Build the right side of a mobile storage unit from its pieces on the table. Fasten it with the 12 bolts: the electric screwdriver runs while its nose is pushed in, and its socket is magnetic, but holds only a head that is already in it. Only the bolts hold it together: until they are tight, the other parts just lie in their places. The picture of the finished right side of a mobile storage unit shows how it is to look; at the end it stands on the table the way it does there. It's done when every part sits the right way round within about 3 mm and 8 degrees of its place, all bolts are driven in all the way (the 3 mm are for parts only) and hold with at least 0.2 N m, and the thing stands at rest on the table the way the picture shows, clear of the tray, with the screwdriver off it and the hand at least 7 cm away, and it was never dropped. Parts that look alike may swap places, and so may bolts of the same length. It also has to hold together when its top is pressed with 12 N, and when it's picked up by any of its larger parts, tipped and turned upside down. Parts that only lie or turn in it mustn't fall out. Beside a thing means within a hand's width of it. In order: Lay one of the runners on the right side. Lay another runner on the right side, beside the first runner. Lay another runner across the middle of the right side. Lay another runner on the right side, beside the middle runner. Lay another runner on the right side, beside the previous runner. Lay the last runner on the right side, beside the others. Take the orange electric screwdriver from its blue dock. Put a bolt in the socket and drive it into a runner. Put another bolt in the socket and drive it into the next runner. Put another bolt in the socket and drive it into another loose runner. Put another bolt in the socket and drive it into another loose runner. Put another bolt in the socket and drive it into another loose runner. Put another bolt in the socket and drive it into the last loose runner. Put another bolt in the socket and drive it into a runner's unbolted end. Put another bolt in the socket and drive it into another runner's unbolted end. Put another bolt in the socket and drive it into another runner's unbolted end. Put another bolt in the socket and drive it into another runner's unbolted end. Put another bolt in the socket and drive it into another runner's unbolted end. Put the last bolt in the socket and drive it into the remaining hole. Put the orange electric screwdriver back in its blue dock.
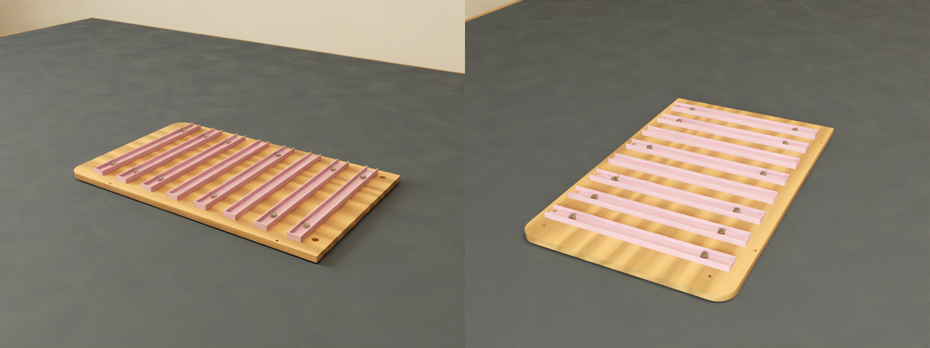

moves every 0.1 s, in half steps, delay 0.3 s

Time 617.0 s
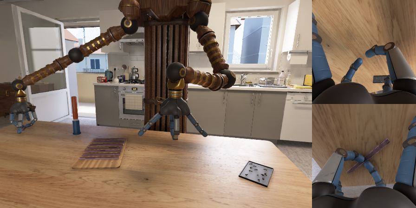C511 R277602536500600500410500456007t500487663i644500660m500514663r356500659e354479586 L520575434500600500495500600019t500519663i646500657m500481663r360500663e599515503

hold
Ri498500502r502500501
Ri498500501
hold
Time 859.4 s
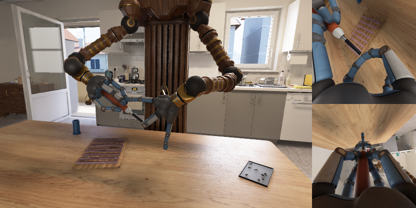C511 R462541446580558484557433548022t500475678i520498678m502517678r480504677e368489554 L487562440428564527529493595000t500507663i637500665m500492663r361500664e607510501

hold
L500494502i501500499r495500496
L500494502
hold
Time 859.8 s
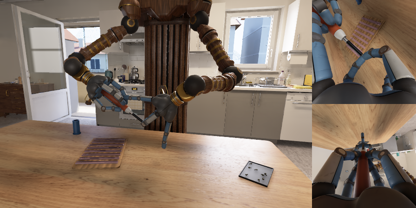C511 R462541446580558484557434548022t500475678i520498678m502517678r480504677e368489554 L486561440428564527529493595000t500507663i640500663m500492663r360500663e606510501

Rm499462471 L500498504
L498498504
Rr536496473
hold
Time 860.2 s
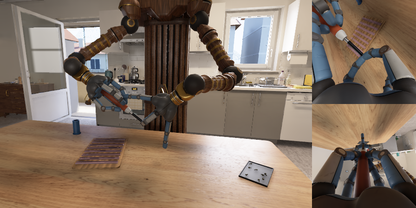C511 R462541446580558484557434548022t500475678i520498678m502517678r480504677e368489554 L486561440428564527529493595000t500508662i641500662m500492663r357500660e606510500

hold
L502498504m501501499e501494492
L506502503
L510506501
